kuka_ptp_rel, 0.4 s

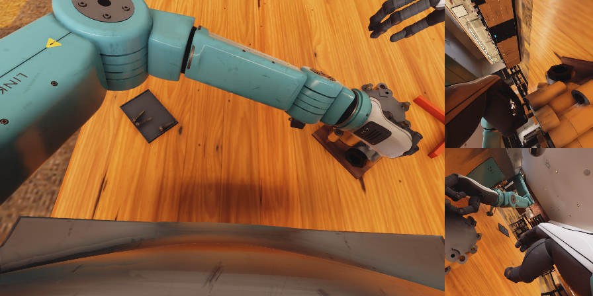R joints 65 44 -20 69 110 -104 -83, 535 -298 221, 14 40 -90, -22 90 37, 48, tips 15 16 124, 21 78 125, 4 79 125. L joints 93 -13 -108 82 28 0 -20, 369 -326 155, 49 -80 -36, 85 52 1, 0, tips 19 -39 106, 19 -55 108, 7 -44 66. Torso joints 234. Base. Head 3 66. Camera 158 3 504, 40 2 -92, 4 -100 0

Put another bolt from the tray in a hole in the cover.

R: PTP_REL {A1 -0.01, A2 0.01, A3 0.01, A4 0.05, A5 0.01, A6 0.01, A7 0.03}
R: GRIP(48.2)
L: PTP_REL {A1 -1.21, A2 0.33, A3 -0.06, A4 0.03, A5 -0.67, A6 -0.10, A7 -0.57}
L: GRIP(0.2)
L: SET_thumb({thumb_x -0.1, thumb_y -1.2, thumb_z -0.7})
L: SET_index({index_x 0.3, index_y 0.7, index_z -0.6})
L: SET_middle({middle_x -0.1, middle_y 0.1, middle_z -1.2})
